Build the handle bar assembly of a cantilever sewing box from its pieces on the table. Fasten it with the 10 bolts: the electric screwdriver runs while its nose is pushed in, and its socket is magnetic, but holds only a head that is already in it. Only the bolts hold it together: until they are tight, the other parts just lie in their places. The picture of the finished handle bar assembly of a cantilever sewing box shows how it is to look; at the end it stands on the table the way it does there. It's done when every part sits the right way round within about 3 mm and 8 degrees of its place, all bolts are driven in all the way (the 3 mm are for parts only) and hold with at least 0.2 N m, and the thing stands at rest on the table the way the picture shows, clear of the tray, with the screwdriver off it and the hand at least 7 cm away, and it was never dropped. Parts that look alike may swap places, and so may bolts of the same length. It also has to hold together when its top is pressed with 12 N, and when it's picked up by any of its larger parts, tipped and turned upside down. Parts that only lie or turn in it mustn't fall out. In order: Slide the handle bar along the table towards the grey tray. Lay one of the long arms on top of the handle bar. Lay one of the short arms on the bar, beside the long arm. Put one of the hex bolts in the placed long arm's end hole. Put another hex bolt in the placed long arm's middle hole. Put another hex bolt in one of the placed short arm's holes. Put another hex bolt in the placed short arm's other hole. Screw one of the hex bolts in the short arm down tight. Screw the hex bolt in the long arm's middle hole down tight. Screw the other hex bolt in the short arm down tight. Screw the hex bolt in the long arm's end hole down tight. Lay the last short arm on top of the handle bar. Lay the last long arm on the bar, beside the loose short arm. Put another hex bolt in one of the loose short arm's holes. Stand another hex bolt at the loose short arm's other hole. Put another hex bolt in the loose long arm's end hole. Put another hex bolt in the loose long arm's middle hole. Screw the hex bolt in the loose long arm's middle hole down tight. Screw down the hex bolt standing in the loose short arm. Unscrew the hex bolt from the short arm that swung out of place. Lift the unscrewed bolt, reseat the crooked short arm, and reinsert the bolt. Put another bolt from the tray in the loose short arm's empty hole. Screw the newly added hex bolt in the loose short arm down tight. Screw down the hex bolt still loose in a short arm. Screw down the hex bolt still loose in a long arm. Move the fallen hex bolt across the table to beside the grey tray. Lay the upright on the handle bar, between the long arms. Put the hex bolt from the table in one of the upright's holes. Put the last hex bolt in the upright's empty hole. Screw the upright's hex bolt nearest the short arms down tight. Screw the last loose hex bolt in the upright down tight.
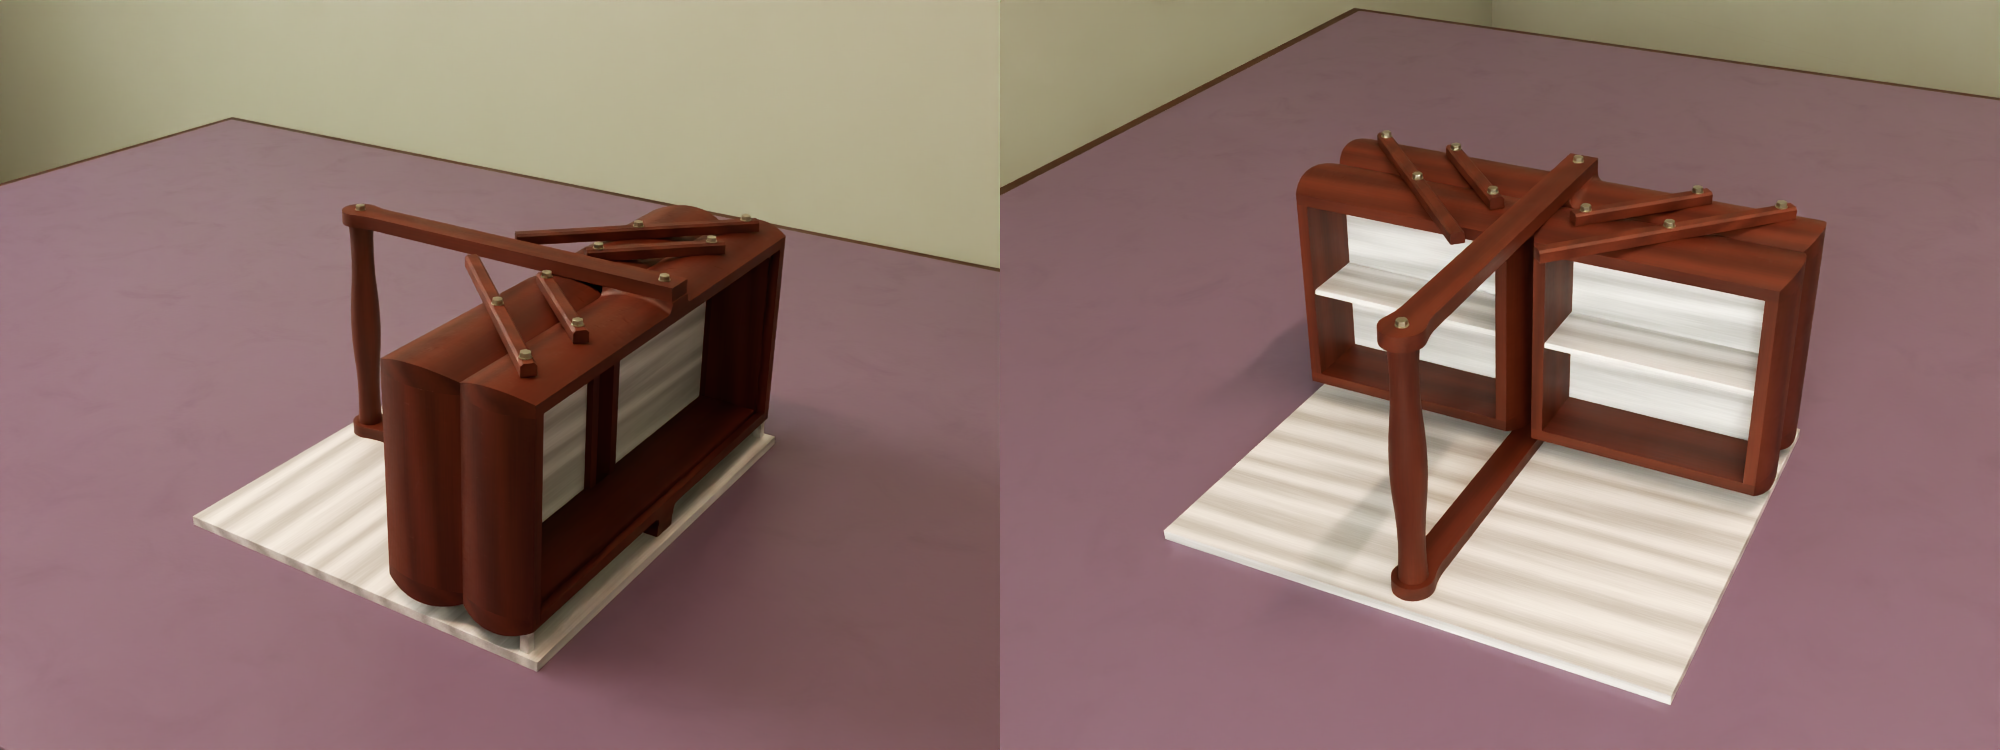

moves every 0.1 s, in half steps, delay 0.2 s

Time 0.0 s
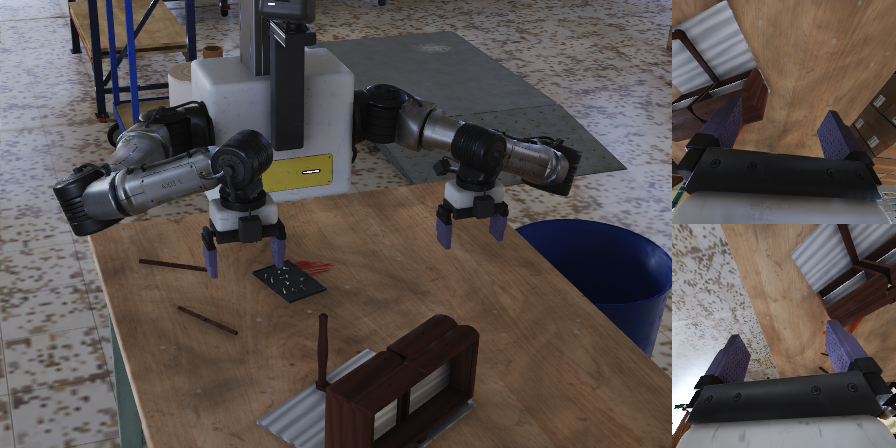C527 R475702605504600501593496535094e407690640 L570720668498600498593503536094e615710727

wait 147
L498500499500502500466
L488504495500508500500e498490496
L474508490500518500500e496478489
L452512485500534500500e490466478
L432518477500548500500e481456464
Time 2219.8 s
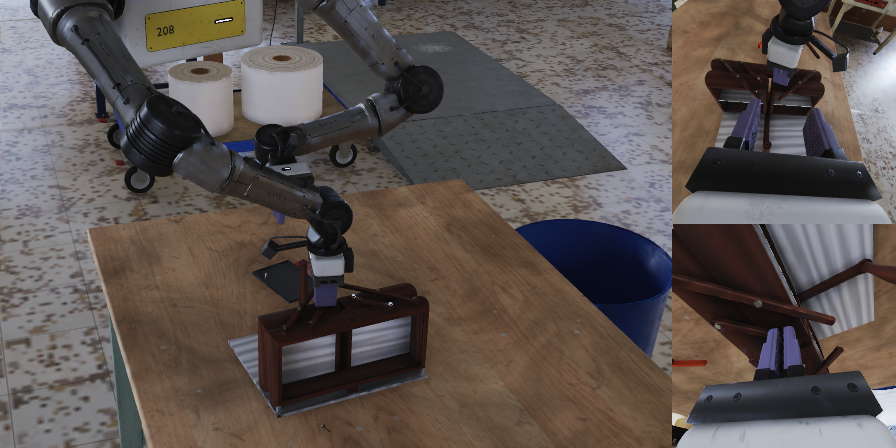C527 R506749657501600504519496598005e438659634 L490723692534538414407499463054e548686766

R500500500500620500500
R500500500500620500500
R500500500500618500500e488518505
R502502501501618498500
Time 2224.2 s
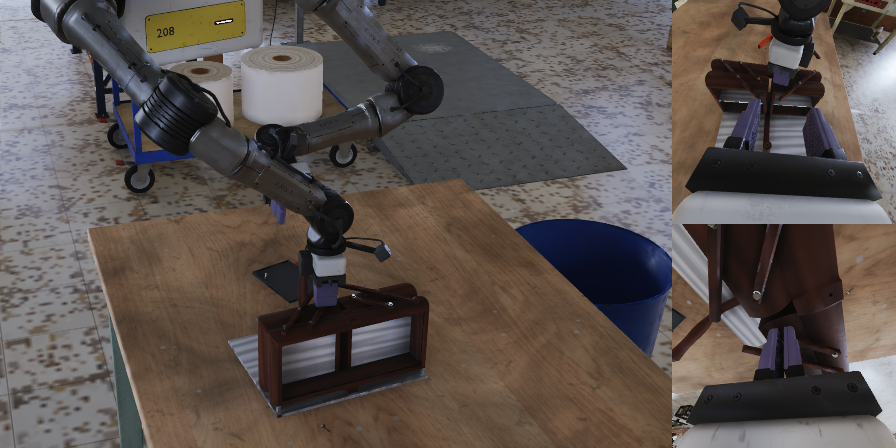C527 R504749653500600496522496403005e445649634 L490723692534538414407500463054e548686766

hold
hold
hold
hold
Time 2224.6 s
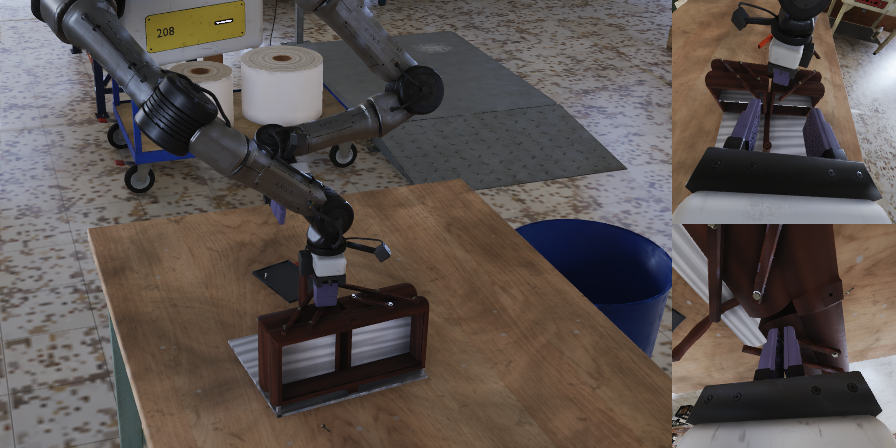C527 R504749653500600496522496403005e445649634 L490723692534538414407500463054e548686766

hold
hold
hold
hold
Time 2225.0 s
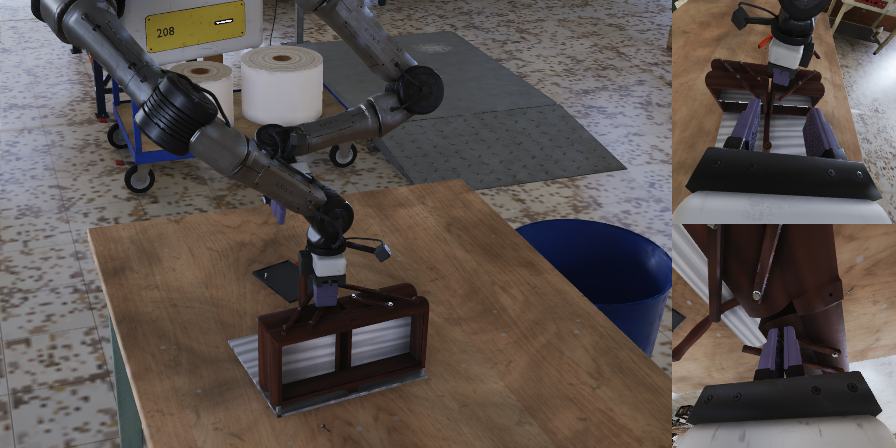C527 R503749653500600496522496403005e445649634 L490723692534538414407500463054e548686766

hold
hold
L500504494500496500500
R499504502 L498520472498486499500
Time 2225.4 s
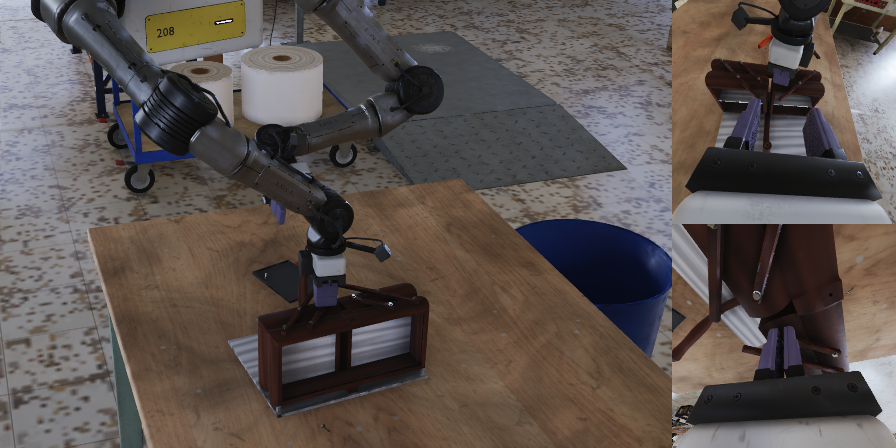C527 R503749653500600496522496403005e445649634 L490723692535538414407500462054e548686766

R497508500 L497536449498476499500
R494512500 L498538439500470500500e443538447
R494516500 L498532445502468501500
R492520501 L497524452500472500500
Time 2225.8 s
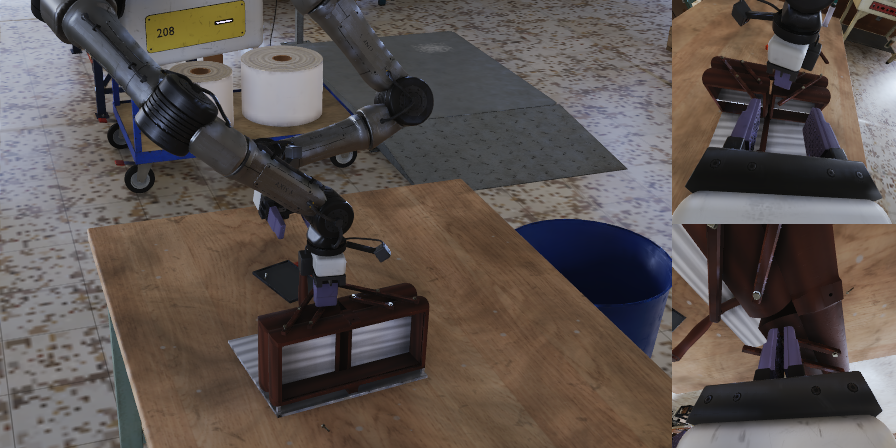C527 R503749653500600496522496402005e445649634 L490730681550537422416500446054e539693759

R490524502 L496520462500478500500
R487528502 L496512475500484500500
R487532502500506500500 L495506485502490501500
R486534504500524500500 L495504496
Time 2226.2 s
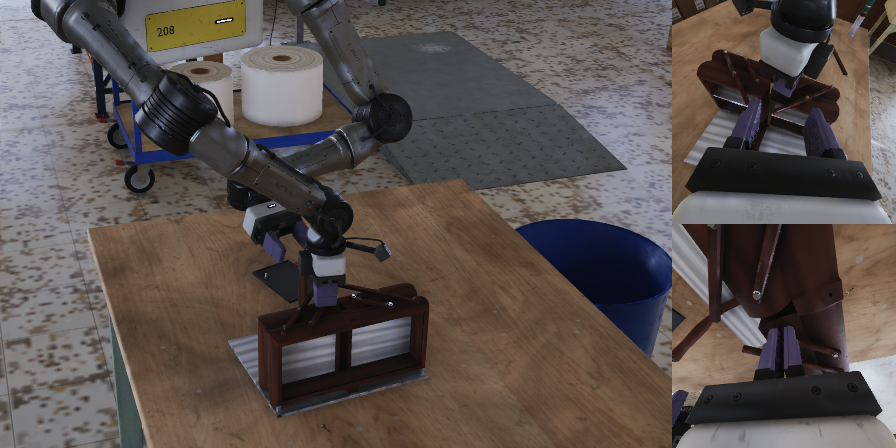C527 R504749653501600496521496402005e444649634 L489733673562537430425500434054e529698751

R485536502502548501500
R485536502502572501500e495526509
R486536504500586503500
R486536504500588503500
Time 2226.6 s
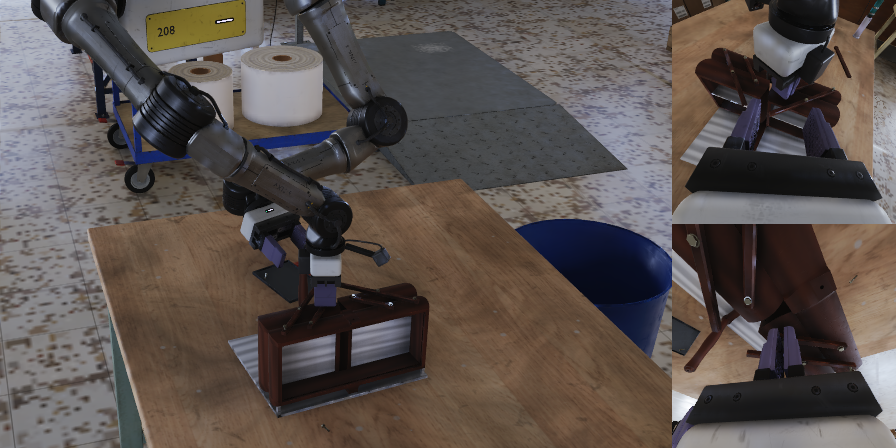C527 R503749654500600496490496401005e443650634 L489733673562537431426500433054e528698750

R486536504500580503500
R485536505500568503500e496526507
R485536505500554503500
R485536505502536501500
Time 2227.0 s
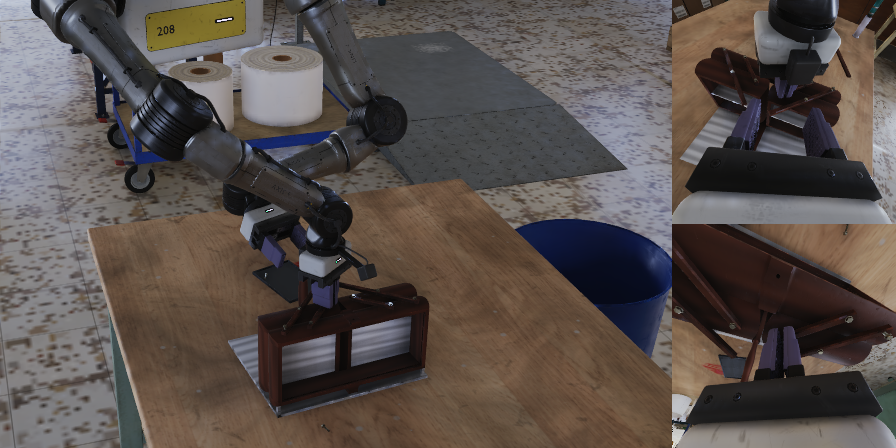C527 R502749654498600497438496422005e442651634 L489734673562537431426500433054e528698750

R486536507502522501500
R486536507500512503500
hold
hold
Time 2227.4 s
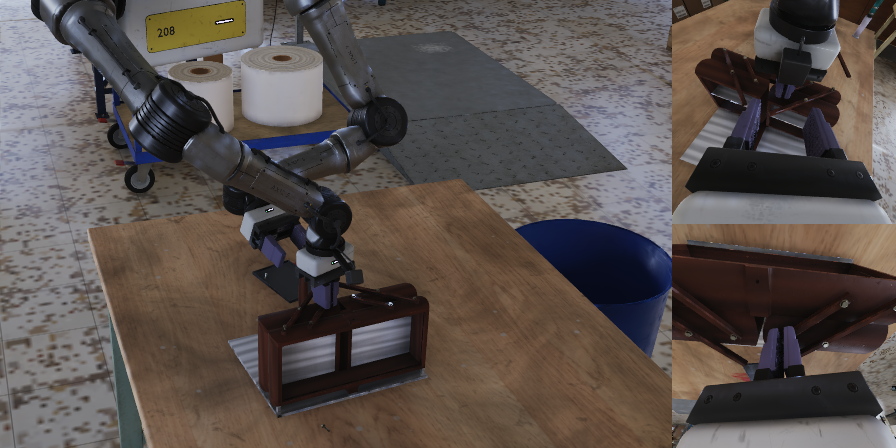C527 R502749655498600498425497434005e442652633 L489733673562537431426500433054e528698750

hold
hold
R485536505 L500504500
R485538505 L505506494
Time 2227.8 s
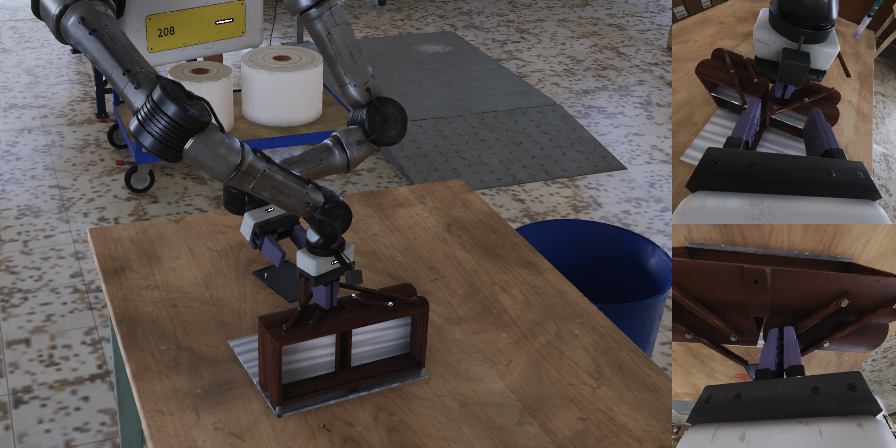C527 R502749655498600498425497434005e442652633 L489733673562537431426500433054e528698750

R483540507 L512510484
R482542505 L517516478
L520518475
L518516473499500502500
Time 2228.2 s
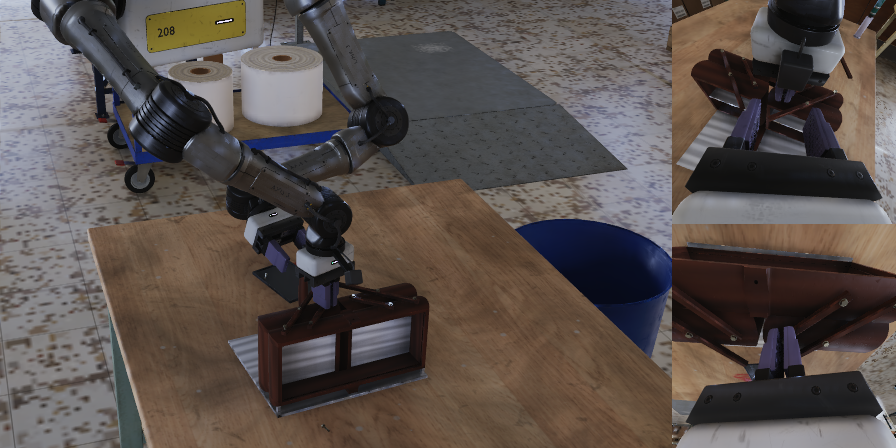C527 R502749655498600498425497434005e442652633 L493736668562537431426500433054e529698749

L518516473
L518518476500500500500e505490483
L516516479
L510512485
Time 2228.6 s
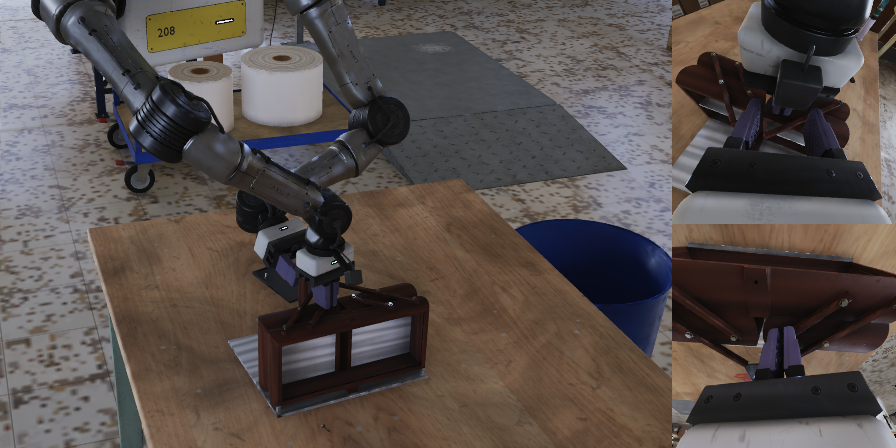C527 R502749655498600498425497434005e442652633 L498739662562537431426499433054e529696746

L507510492
L504506495502500501460
L503504497502500501460
L498504499500500500460
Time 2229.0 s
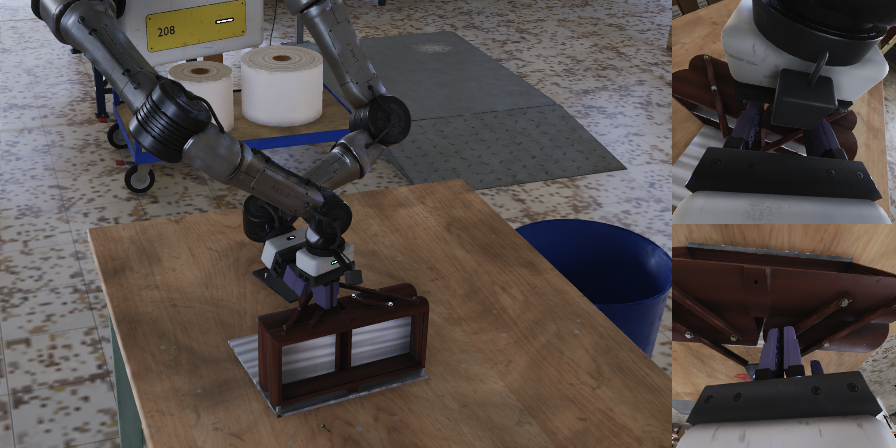C527 R502749655498600498425497434005e442652633 L500741659562537431426499433054e529695744

hold
L496502505500500500460
L496502505500500500460
L496502505500500500466
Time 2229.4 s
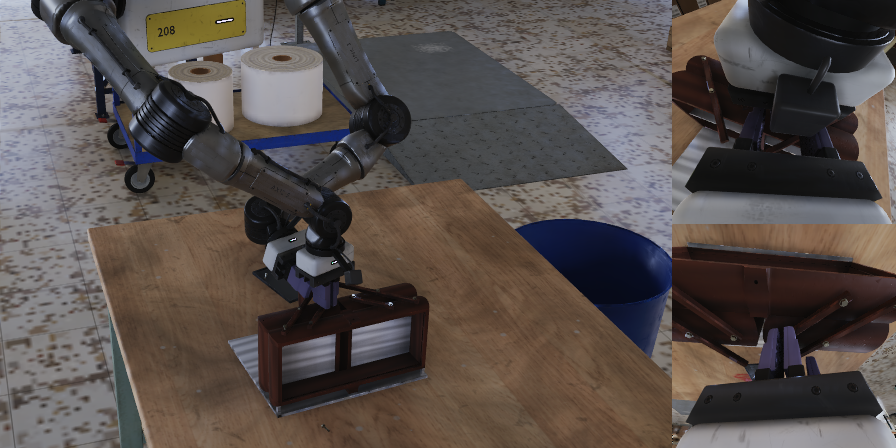C527 R502749655498600498424497435005e442652633 L501741658562537431426499433033e529695744

hold
hold
hold
hold
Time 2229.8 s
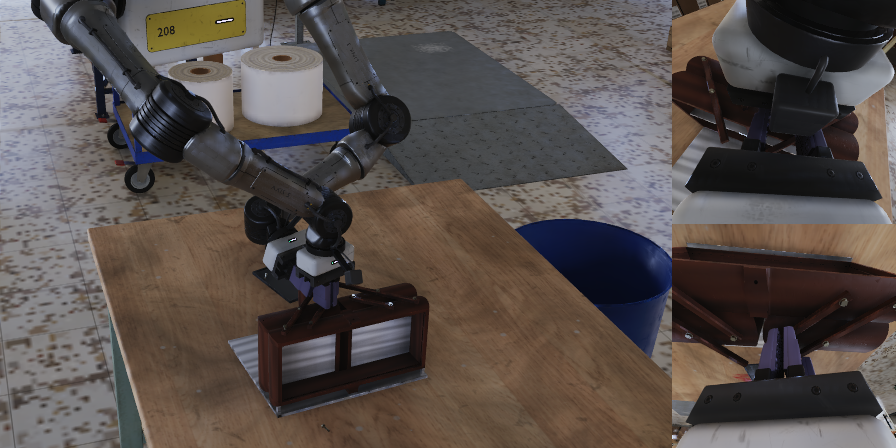C527 R502749655497600498424497435005e442652634 L501741658562537431426500433032e529695744

hold
hold
hold
hold
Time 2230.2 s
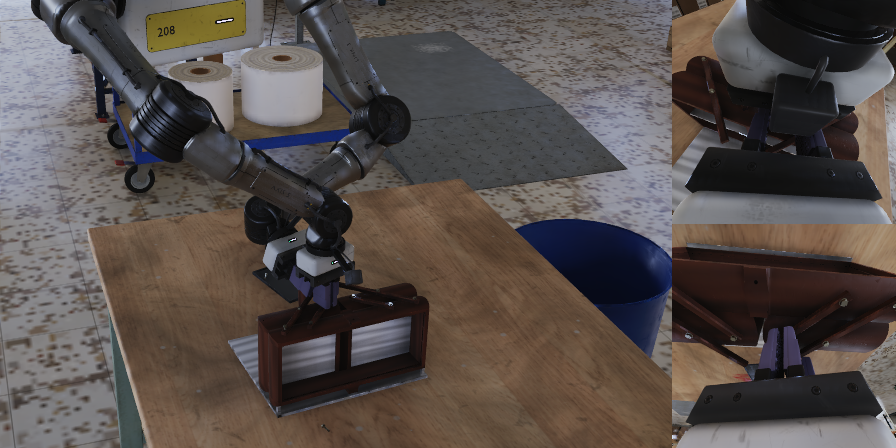C527 R502749655497600498424497435005e442652634 L501741658562537431426500433032e529695744

hold
R482542505502504501500 L496502505502502501500
R482542505502516501500 L498502506502516501500
R483542507500530503500 L500502506500530503500
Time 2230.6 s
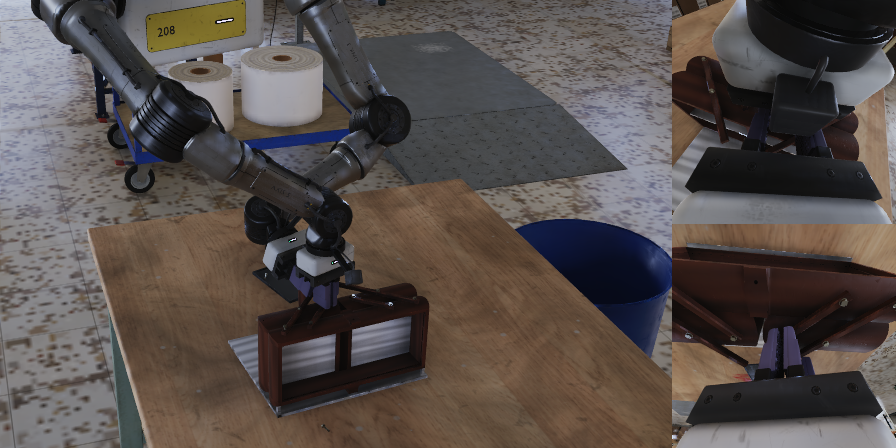C527 R502749655498600498424497435005e442652633 L501741658562537431425500433032e529695744

R483542507500538503500 L502500507500536503500
R483542507502538501500 L502500507500538500500
R483542507502538501500e496524510 L503500505500538500500
R482542508502538501500 L502500504500538500500
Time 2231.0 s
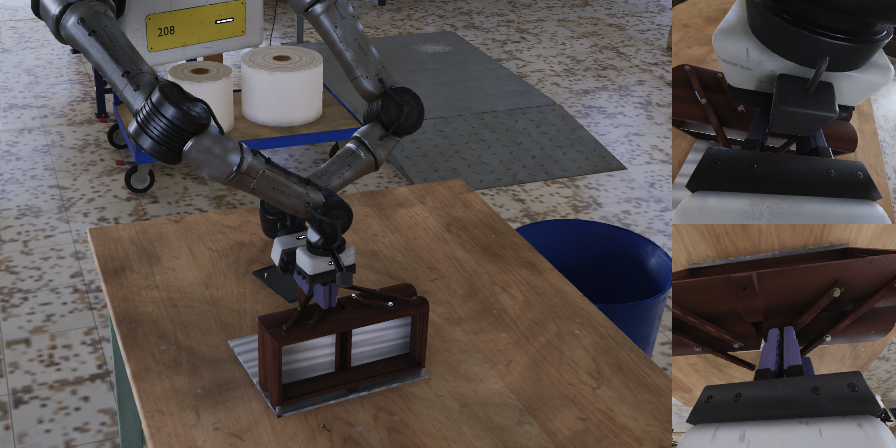C527 R502749655497600498410496456005e441653634 L502741659543537418411499454032e538690748

R482542508502538501500 L503500505500538500500
R484542510502538501500 L505500504500536500500
R484542510502536501500 L505500504500536500500e537464506
R484542510503536500500 L505500504500536500500
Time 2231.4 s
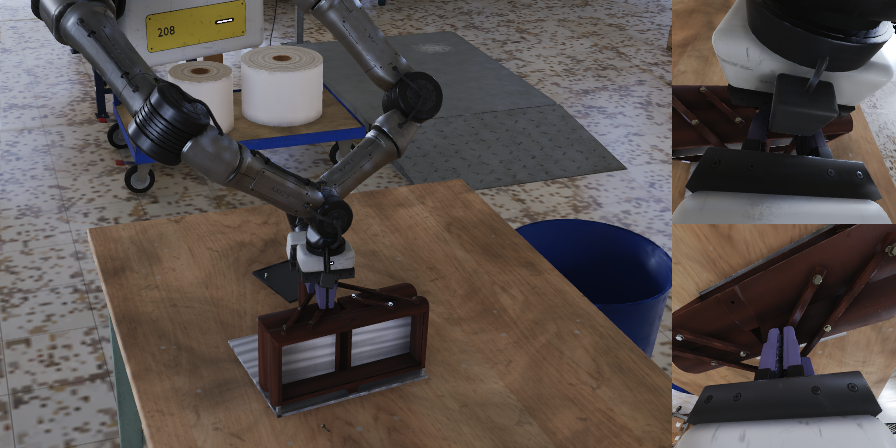C527 R502749656496600500401496486004e441653634 L503741659515537408401499484032e547683750

R484542510503536500500 L505500504500536500500
R485542508502538501500 L505500504499538502500
R485542508502538501500e497526513 L505500504499538502500
R485542508503538500500 L505498504500536500500
